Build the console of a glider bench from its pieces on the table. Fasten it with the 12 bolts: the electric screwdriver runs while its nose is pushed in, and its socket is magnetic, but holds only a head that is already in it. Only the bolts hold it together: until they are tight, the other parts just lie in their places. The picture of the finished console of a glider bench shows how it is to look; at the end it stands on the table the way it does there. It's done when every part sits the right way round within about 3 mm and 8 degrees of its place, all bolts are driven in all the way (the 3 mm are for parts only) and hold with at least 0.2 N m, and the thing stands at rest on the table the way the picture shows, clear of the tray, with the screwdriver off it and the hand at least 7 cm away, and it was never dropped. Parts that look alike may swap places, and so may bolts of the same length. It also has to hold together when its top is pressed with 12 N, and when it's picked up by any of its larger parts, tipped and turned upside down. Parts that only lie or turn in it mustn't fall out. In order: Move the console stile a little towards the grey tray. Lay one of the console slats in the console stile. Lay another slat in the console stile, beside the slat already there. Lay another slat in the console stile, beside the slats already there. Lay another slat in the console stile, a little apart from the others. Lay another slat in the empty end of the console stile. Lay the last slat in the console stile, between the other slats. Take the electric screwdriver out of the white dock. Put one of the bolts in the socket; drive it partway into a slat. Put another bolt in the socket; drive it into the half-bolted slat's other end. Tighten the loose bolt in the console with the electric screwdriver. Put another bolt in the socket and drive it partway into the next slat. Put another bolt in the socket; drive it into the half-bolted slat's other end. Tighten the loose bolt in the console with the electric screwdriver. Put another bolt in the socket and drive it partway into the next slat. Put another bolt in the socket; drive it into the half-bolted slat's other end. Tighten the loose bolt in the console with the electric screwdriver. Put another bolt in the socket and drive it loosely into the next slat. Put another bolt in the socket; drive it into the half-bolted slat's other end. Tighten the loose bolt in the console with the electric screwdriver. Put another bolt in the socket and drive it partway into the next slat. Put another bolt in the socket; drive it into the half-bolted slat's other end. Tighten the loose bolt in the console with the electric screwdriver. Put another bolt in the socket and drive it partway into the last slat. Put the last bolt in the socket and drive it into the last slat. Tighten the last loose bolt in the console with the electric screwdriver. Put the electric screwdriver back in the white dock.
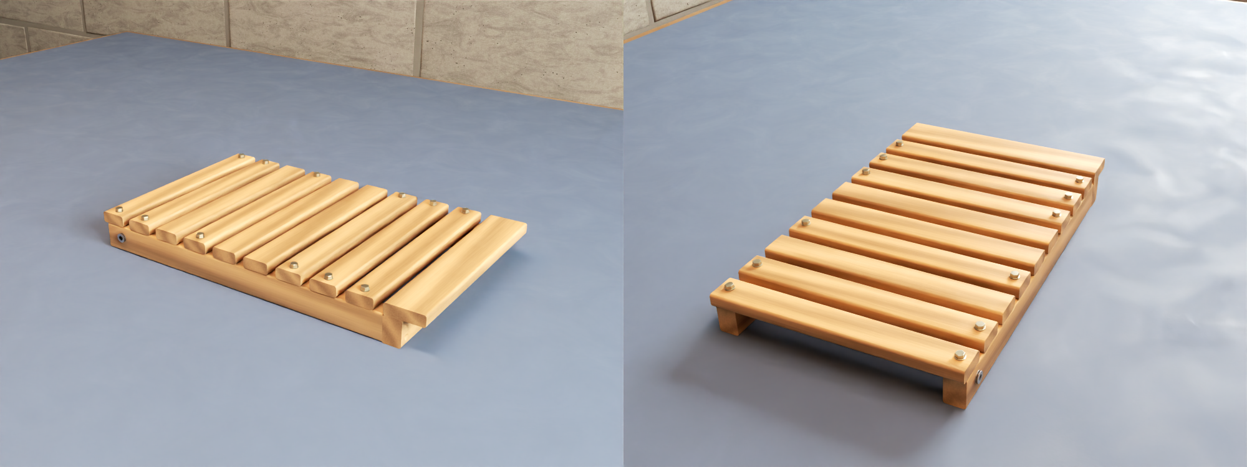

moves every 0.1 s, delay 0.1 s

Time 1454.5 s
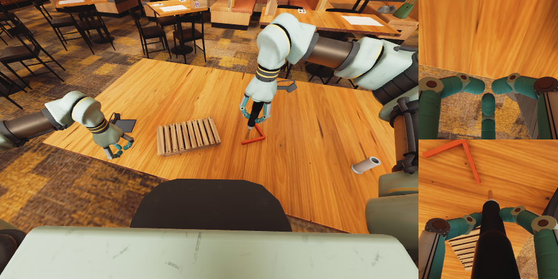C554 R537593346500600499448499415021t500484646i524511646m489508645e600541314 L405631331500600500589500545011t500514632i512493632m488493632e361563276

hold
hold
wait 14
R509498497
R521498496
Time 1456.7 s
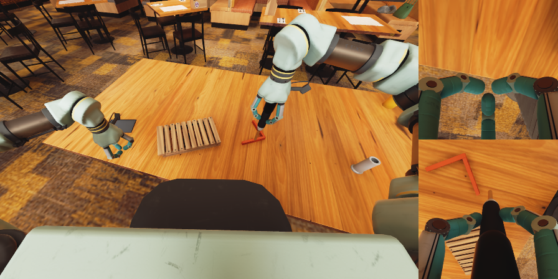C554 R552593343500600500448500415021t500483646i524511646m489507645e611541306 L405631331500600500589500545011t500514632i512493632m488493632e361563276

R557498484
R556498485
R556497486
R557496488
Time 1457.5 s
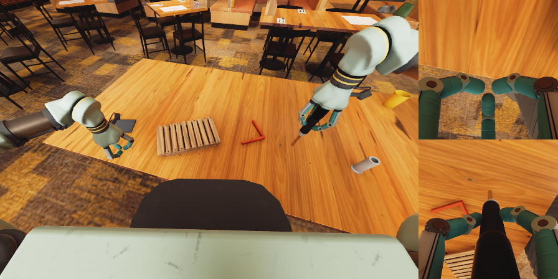C554 R590592335499600499448499414021t500483646i524511646m489507645e632542279 L404631331500600500589500545011t500514632i512493632m488493632e360563276

R557496487
R555496488
R553495489501500500500
R553496489
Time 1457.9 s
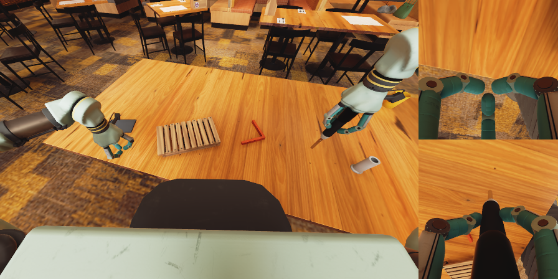C554 R608592332499600500448499415021t500483646i524511646m489507645e637543268 L404631331500600500589500545011t500514632i512493632m488493632e360563276

R554496489
R555497488
R557497487
R558497488
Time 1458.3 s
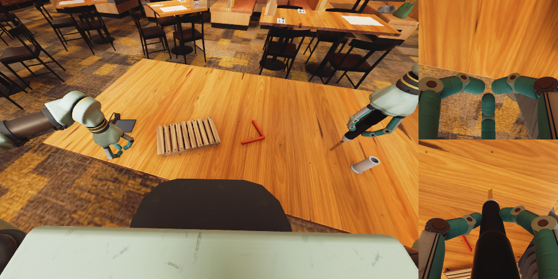C554 R627592328499600500448500415021t500483646i524511646m489507645e640545259 L404631331500600500589500545011t500514632i512493632m488493632e360563276

R557497488
R555497488
R553497488
R553496487
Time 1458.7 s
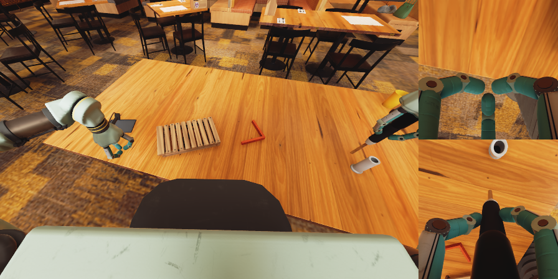C554 R648591324499600500448500415021t500483646i524511646m489507645e641546255 L404631331500600500589500545011t500514632i512493632m488493632e360563276

R551496487
R549496487i472484483
R539497489
R527497492
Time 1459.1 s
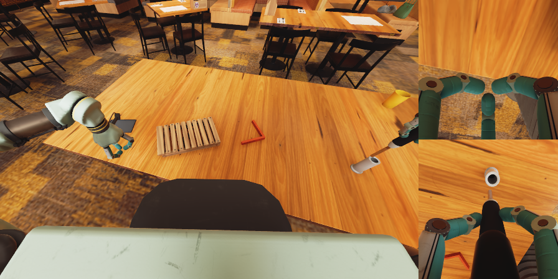C554 R664591321499600500448500415021t500483646i524510646m489507645e641546255 L404630331500600500589500545011t500514632i512493632m488493632e360563276

R514497496i471485483
hold
R501497499
hold
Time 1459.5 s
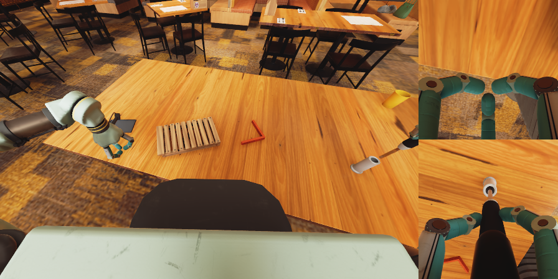C554 R667591320499600500448500415021t500483646i524511646m489507645e641546255 L404631331500600500589500545011t500514632i512493632m488493632e360563276

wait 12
R498498499
R495504499
R493510499
R493514499
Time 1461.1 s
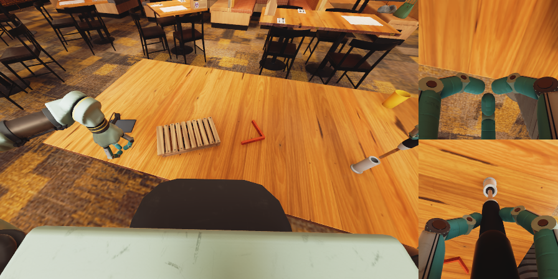C554 R666593320499600500448500414021t500483646i524511646m489507645e641546255 L404631331500600500589500545011t500514632i512493632m488493632e360563276

R496514498
R498514498
R499515498
R499518499
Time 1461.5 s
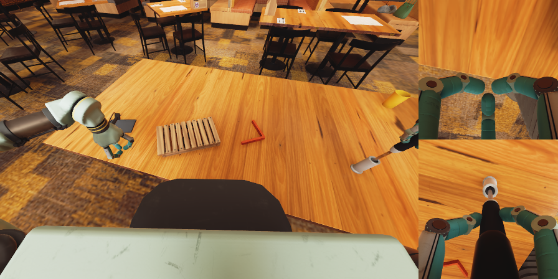C554 R665599320499600500448500415021t500483646i524511646m489507645e641548253 L404631331500600500589500545011t500514632i512493632m488493632e360563276

R499523498
R500526498
R500528498
R500526499
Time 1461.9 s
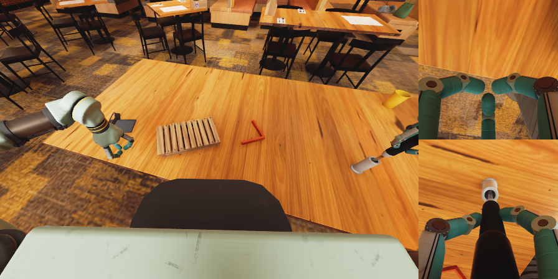C554 R665607320499600500448500414021t500483646i524511646m489507645e642550253 L404631331500600500589500545011t500514632i512493632m488493632e360563276

R499522500
R499513500
hold
hold
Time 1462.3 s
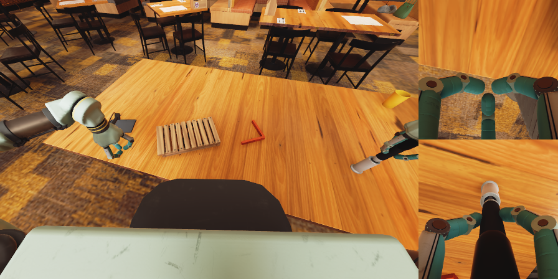C554 R665615320499600500448500415021t500484646i524511646m489507645e641552253 L404631331500600500589500545011t500514632i512493632m488493632e360563276

hold
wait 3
R499499499
R499501499
R499502498
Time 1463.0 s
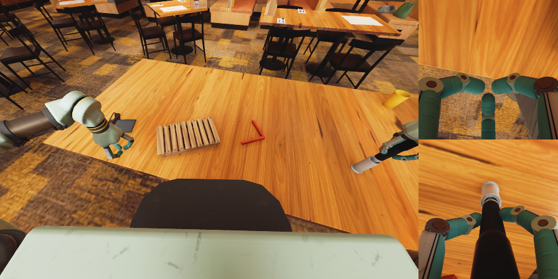C554 R666615320499600500448500414021t500484646i524511646m489507645e642552253 L404631331500600500589500545011t500514632i512493632m488493632e360563276

R498502498
R498502499
R498502499
R498503499
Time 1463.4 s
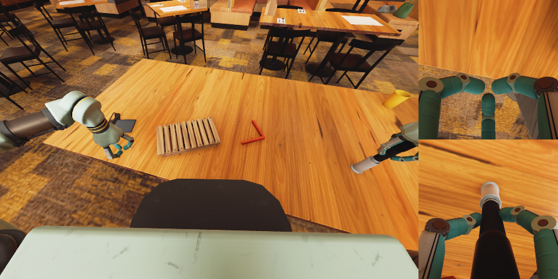C554 R665617320500600500448500415021t500483646i524510646m489507645e642552253 L404631331500600500589500545011t500514632i512493632m488493632e360563276

R498503499
R499497499
Ri470486483
Rm522490485
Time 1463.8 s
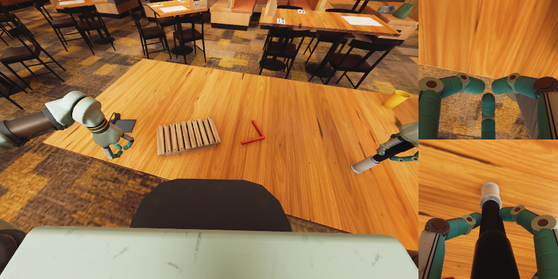C554 R666617320500600500448500415021t500484646i524510646m489507645e642552253 L404631331500600500589500545011t500514632i512493632m488493632e360563276

hold
Rm522489485
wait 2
R498498499t500509496i484492493m512494493
Rt500501500i499500500m501500500
Rt500499500i501501500m499501500
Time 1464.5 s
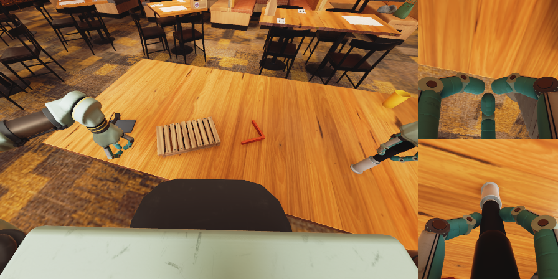C554 R665617320500600500448500415022t500483646i524511646m489507645e642552253 L404631331500600500589500545011t500514632i512493632m488493632e360563276

Rt500498500i502501500m498501500
Rt500497499i502502499m497502499
Rt500491500i506505500m489506500
Rt500482500i512510500m482510501
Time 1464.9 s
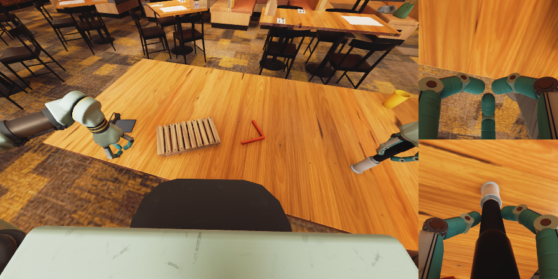C554 R665617320499600500448500415029t500479646i527513646m486509645e642552253 L404631331500600500589500545011t500514632i512493632m488493632e360563276

Rt500483500m482510501
Rt500489500i505505500
Ri499500500
Rm497501500
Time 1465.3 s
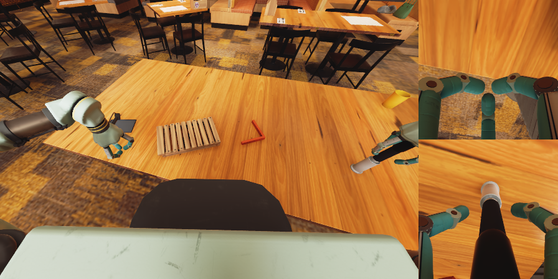C554 R665617320499600500448500415063t500461646i537521646m468519646e642552253 L404631331500600500589500545011t500514632i512493632m488493632e360563277

Rt500499500
hold
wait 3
R499491499
R499477499
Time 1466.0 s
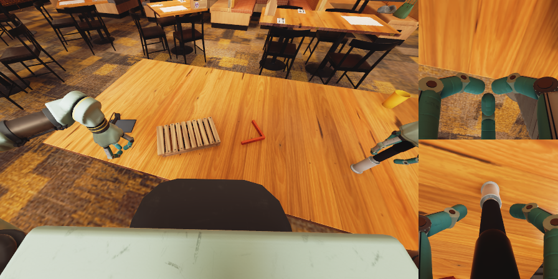C554 R665616320499600500448500415064t500460646i535520646m466520646e642552253 L404631331500600500589500545011t500514632i512493632m488493632e360563277

R499463499
R499453500
R498449500
R498448500
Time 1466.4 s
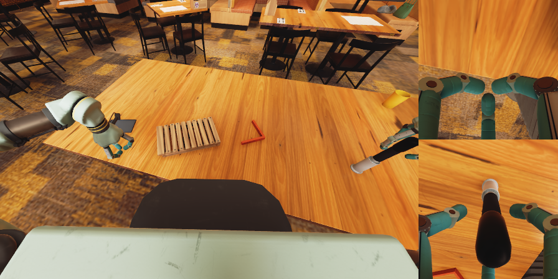C554 R665603320499600500448500414064t500460646i535520646m466520646e642549253 L404631331500600500589500545011t500514632i512493632m488493632e360563277

R498448500
R497448500
R498452500
R498459500
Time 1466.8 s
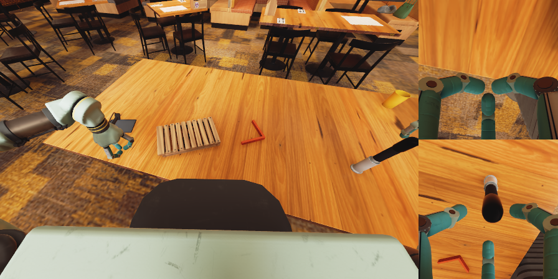C554 R665586321499600501448500415064t500460646i535520646m466520646e641545256 L404631331500600500589500545011t500514632i512493632m488493632e360563276

R499470499
hold
hold
hold
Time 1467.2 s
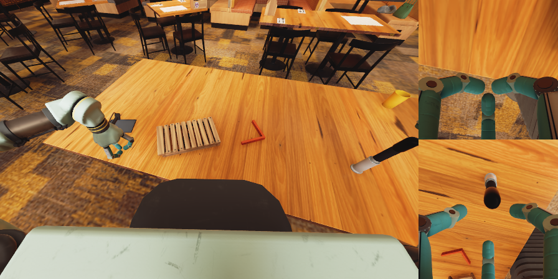C554 R665579321499600500448500415064t500460646i535520646m466520646e640542258 L404631331500600500589500545011t500514632i512493632m488493632e360563276

hold
hold
hold
hold
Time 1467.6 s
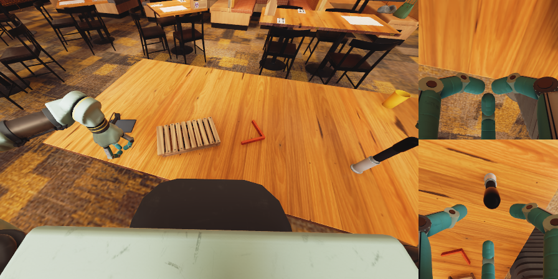C554 R665579321499600500448500415064t500460646i535520646m466520646e640542258 L404631331500600500589500545011t500514632i512493632m488493632e360563276

hold
hold
hold
hold
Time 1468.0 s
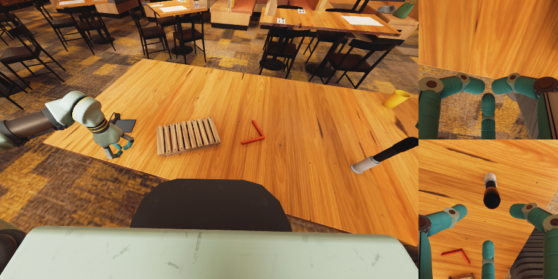C554 R665579321499600500448500415064t500460646i535520646m466520646e640542258 L404631331500600500589500545011t500514632i512493632m488493632e360563276

done
